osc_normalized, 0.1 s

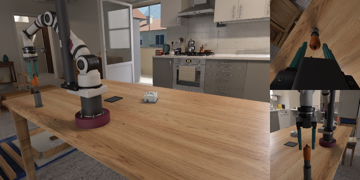R -58 483 201, 1 0 -100, 83 56 0, 46. Camera -507 -701 372, 74 62 -25, 63 -77 -3

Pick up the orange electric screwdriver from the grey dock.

[0.002, 0.002, -0.071, 0.000, 0.000, 0.000, -0.09]
